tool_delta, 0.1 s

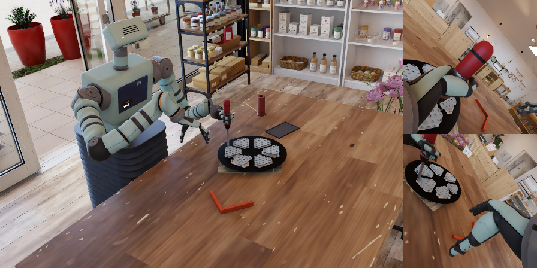R -82 790 1396, 1 100 0, 100 -1 -3, 81, tips 13 -11 103, 18 87 105, 3 89 105. L 44 822 1587, -20 -1 -98, -98 -9 20, 0, tips 29 -53 87, 17 -30 58, 5 -30 58. Base. Camera 1007, -3 48 88, 100 7 0

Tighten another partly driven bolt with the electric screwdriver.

R500500500t500500500i500501499m500500500 L496501500500499500500t499498499i501492489m500491492 B500500500
